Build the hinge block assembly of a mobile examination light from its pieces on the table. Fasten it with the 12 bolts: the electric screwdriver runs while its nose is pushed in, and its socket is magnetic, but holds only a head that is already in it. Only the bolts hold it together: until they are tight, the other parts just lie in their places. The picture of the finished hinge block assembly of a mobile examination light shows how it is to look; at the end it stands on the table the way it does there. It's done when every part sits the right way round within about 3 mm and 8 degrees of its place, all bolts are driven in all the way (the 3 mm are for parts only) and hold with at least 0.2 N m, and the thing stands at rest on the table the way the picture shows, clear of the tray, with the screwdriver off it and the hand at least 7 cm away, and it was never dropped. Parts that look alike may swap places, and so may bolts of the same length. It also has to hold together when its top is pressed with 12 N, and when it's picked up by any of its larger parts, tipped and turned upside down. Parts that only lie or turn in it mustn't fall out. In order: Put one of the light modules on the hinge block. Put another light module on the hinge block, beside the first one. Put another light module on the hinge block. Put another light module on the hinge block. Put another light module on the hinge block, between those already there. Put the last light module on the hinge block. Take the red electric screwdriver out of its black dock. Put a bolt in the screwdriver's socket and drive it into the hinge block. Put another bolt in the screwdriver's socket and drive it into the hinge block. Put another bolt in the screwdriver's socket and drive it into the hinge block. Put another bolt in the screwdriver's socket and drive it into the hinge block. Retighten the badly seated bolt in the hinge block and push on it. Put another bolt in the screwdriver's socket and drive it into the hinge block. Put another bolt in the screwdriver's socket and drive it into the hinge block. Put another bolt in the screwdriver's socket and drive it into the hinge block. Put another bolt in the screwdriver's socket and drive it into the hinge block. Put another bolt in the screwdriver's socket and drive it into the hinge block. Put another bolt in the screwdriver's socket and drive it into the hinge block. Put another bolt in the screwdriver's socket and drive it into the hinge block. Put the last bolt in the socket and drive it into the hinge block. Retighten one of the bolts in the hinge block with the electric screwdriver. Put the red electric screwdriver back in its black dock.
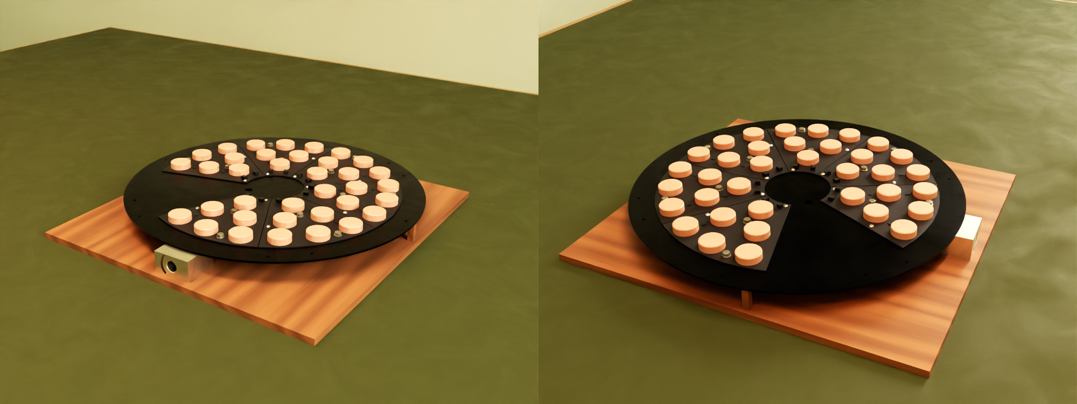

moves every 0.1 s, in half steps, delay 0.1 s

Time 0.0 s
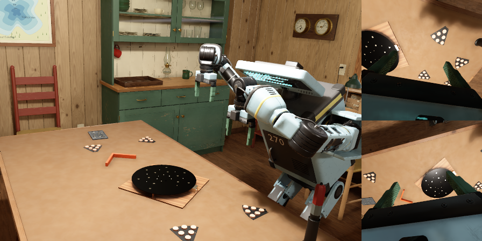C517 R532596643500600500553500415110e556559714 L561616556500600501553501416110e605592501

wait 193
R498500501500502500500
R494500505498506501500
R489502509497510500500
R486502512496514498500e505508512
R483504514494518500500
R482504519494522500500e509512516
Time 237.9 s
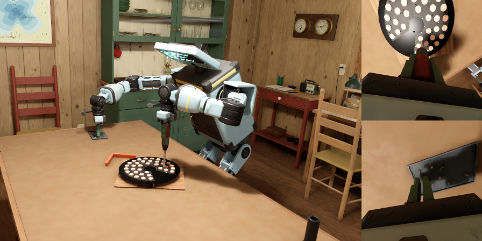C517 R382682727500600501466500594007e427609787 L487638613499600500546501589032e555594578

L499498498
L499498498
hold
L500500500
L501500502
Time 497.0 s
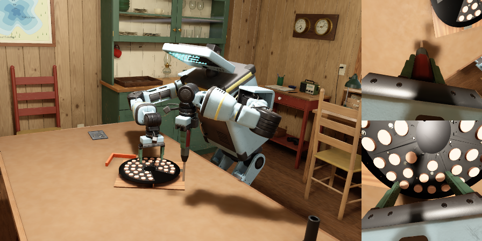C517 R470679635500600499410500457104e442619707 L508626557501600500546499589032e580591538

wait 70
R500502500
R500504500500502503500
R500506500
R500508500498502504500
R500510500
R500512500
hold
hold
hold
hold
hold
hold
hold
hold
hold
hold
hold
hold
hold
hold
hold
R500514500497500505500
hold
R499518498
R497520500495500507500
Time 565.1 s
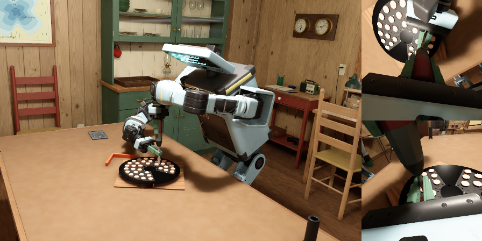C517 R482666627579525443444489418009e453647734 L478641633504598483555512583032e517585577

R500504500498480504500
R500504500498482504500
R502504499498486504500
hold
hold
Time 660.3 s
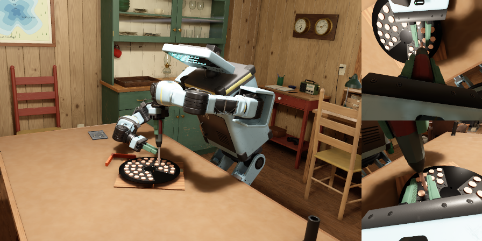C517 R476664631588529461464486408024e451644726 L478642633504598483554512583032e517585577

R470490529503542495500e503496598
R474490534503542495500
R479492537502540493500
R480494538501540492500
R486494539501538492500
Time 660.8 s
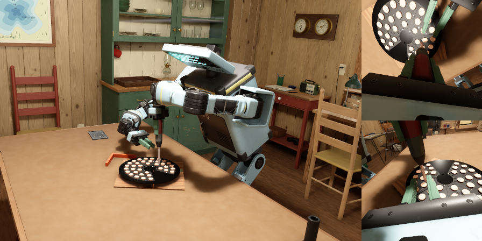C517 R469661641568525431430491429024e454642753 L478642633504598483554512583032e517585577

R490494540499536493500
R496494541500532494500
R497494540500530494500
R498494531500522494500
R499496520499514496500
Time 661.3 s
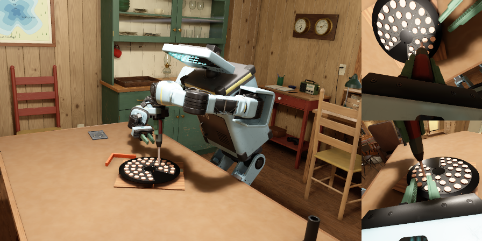C517 R468660651546522414412495452024e461636773 L479642633504598483554512583032e517585577

R499500508499508498500
R500500503
hold
hold
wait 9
L500504500501494502500
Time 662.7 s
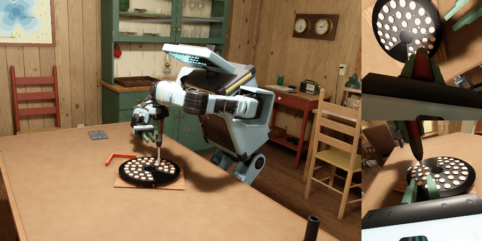C517 R468659653543521412411496455024e463636775 L479642633504598483554512583032e517585577

L500504500500486503500e502494499
L500502500500478503500
L500500500500472506500
L500498500500468506500
L498498501500466506500
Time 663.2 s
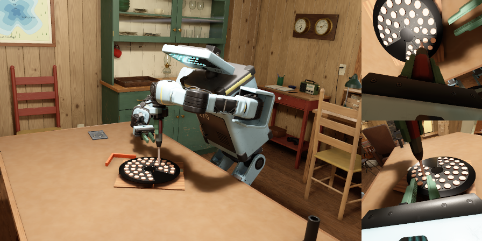C517 R468659653543521412411496455024e462636775 L479641633504598483538515591032e517584577

L498498501500468506500
L500498500500474506500
L500498500500484503500
hold
hold
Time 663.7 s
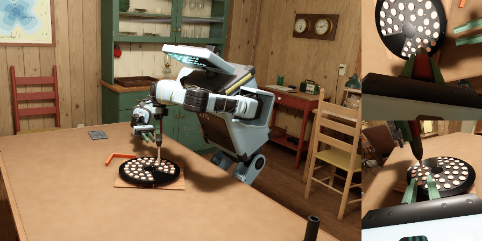C517 R468659653543521412411496455024e462636775 L478641633505598483516516597032e517583578

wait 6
L498498501501496502500
L498496501500484503500
L498496501500470506500
L501494502499460508500
L501494502498458510500
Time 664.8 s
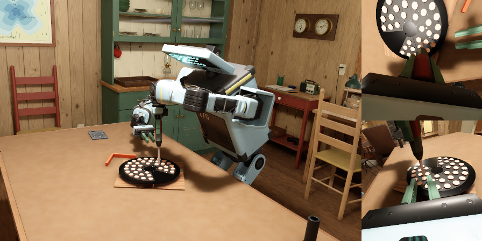C517 R468659652543521412411496455024e462636775 L478641633505598483499517598032e517583578

L498494501498462507500
L498494501498472504500
L500494500500488503500
hold
L500498500500500500500
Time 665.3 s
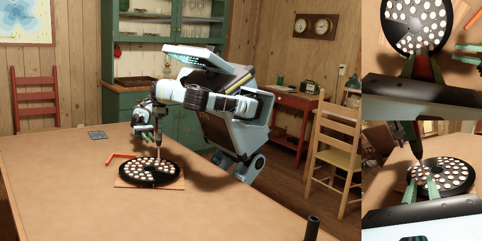C517 R468659653543521412411496455024e462636775 L478640633504598483474518595032e517582578

hold
hold
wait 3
L500498500500498500500
L500498500498488501500
L501498502498474504500
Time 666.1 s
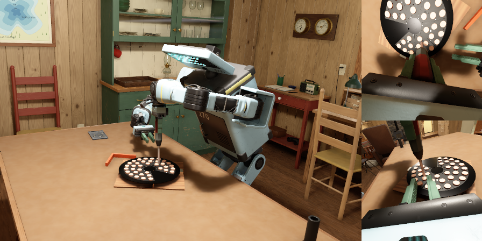C517 R468659653543521412411496455024e462636775 L478640633505598483473518595032e517582578

L501496502498462507500
L502494499498456507500
L502496499498460507500
L500496500497470505500
L501496502500484503500
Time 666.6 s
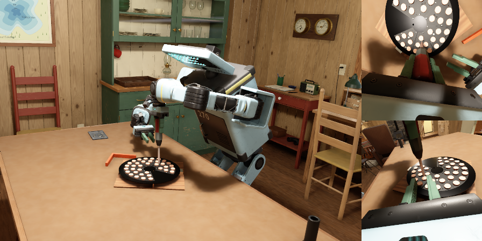C517 R468659653543521412411496455024e462636775 L478640633505598483441517579032e517580578

L501498502
L500500500500500500500
hold
hold
hold
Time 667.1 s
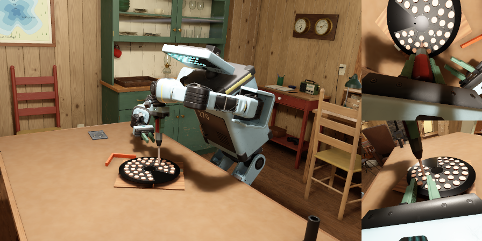C517 R468659653543521412411496455024e462636775 L478640633505598483437516576032e517580578

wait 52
L500496500
R500496500 L500494500
R500492500502500499500 L500490500
R503488497504502499500e492482499 L500484500
R508486491513502497503 L500480500
R511490482525506492500 L502476499
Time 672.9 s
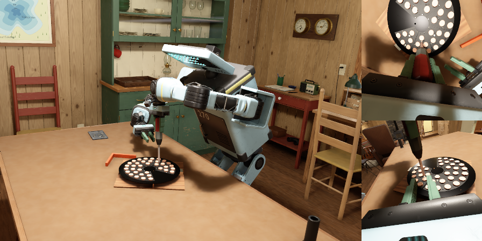C517 R469657652543523413410498456024e460633774 L478637633505598483437516576032e518579578

R517496477535508488503 L503476495
R519500476539512490500 L505478488
R519506476539514490500e457456460 L507482481
R519508476539514490504 L510486475501500502500
R519508476539516490500 L514488464503500500500
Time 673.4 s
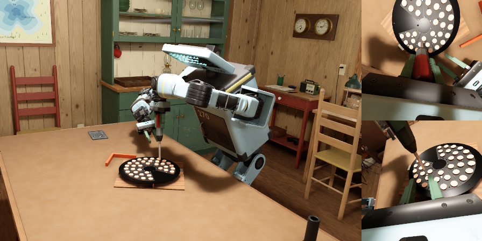C517 R473657646538547420408520467034e449622765 L480632630504598483437516576032e521576574

R519510476539518490500 L517488456503500500500
R520512474540520491504e479514436 L520490450503500500500
R522514470547528493500e483534414 L527490434504500502500
R522514465553536494503 L533492416506500500500
R527512461556542497500 L536492405506498500500
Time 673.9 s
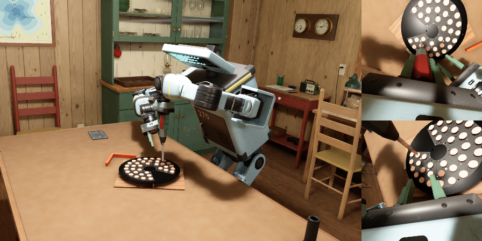C517 R479661638528573438406535498041e443625743 L486630615503599487437512577032e534577560

R528512462555544500504 L538492403506498500500e585506436
R526512466551544501500 L538492406506500500500
R525514470546542505500 L538492406506500500500
R521520476536534505500 L538492406504500502500
R515526481525526505500 L539492405505500503500
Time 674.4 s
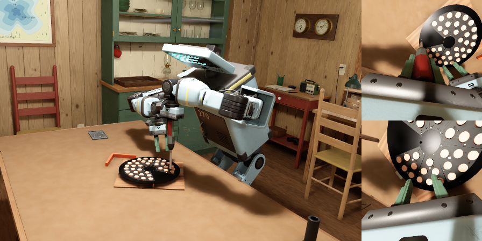C517 R486664628509595471416523549045e443623708 L496629588503600493437507577032e558581544

R508528491514516504500 L538492406507500502500e587512472
R503526497507508502504 L536490407506500500500
R501522502 L533490416504500502500
R502514499 L528492428504500502500
R500506500 L521494448
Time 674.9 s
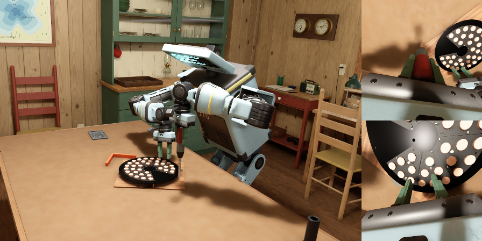C517 R487671626505598480422516560045e445625703 L505627563501600499437501577032e578585539

R500502500 L514496467502500499500
R498500501500500500497 L507498483
hold
hold
hold
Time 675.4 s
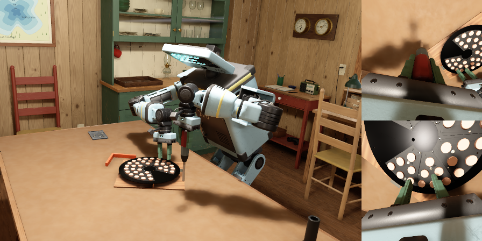C517 R487672626505598480422516560046e445625703 L508627557501600500437501578032e581586538

hold
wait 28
R500500500500500500504
R500502497500504497500
R498506494500512494500
R495508488502524490500
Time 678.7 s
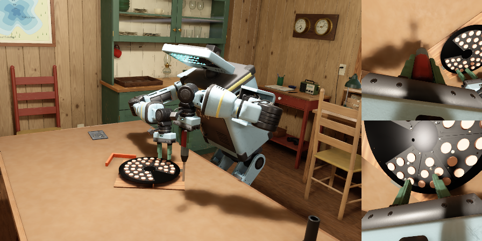C517 R487672626506598480424517562050e445626703 L508627557501600500437501578032e581586538

R493512482501532486500
R492512485501528486500
R494508490502520490500
R498504494500512494500
hold
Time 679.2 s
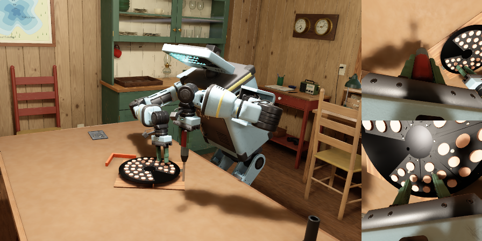C517 R485675622512597480442523578050e447630703 L508627557501600500437501578032e581586538

R500500500500500500500
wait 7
R500502500
R500504500
R500506500
R502508499
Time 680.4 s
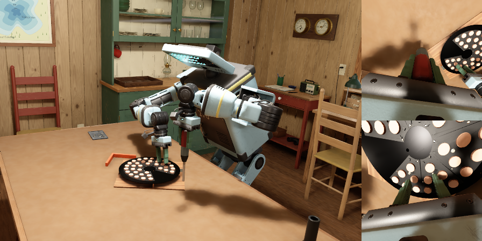C517 R485675622512597479443524578050e447630703 L508627557501600500437501578032e581586538

hold
R500504500
R500504500
R501506502
R500504500
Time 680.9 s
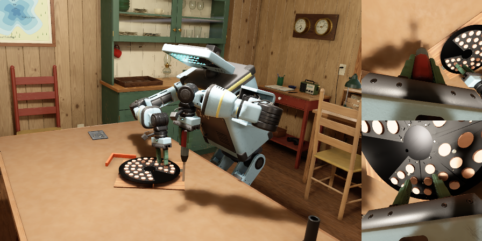C517 R486677622512597479443524578050e447631703 L508627557501600500437501578032e581586538

R500500500
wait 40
R500502500
R500504500
R500506500
R500508500
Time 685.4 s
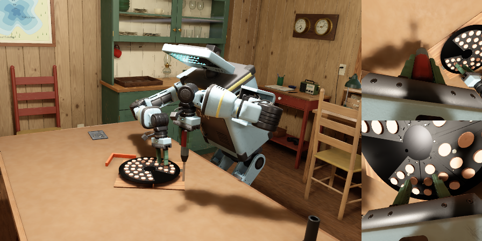C517 R486677622512597479442524578050e447631703 L508626557501600500437501578032e581586538

R502510499
R502514499
R500516497
R500518497
R500520497
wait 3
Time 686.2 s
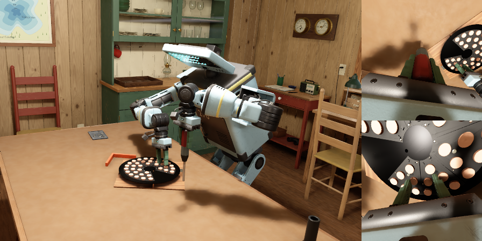C517 R486677622511597480442522579050e447631703 L508626557501600500437501578032e581586538

hold
hold
hold
hold
hold
hold
R502522496
hold
R502524496
hold
R502526496
R502528496
R502530496
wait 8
R503530497499494496500
R504532499496480498500
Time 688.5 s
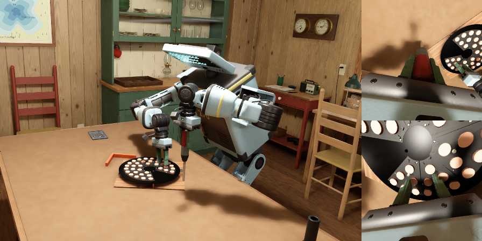C517 R486677622510598480442521579050e448630702 L508626557501600500437501578032e581586538

R507532502496468501500
R507532502496462501500
R507532502497466500500
hold
hold
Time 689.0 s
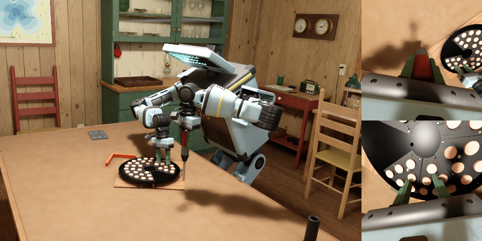C517 R487677623509598482423519561050e447629702 L508626557501600500437501578032e581586538

R503530497498496494500
hold
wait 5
R502528496
R503526497
R503520497
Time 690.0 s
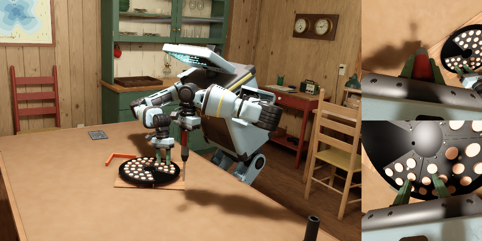C517 R487677623509598482422519560050e447629702 L508626557501600500437501578032e581586538

R502516499
R503512500
R501506502
R501502502
R501498502
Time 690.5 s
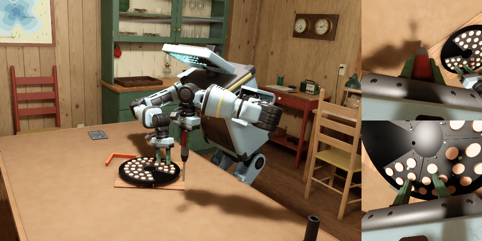C517 R487677623511598482422520560050e447629703 L508627557501600500437501578032e581586538

R501492504499500498500
R501486507498500501503
R501482510498500507500
R502480511498500510493
R501484510498502507500
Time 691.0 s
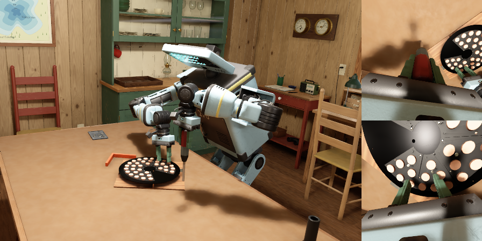C517 R487673626507598480422518559050e446627704 L508626557501600500437501578032e581586538

R501490507500502506500
R501494504
hold
hold
hold
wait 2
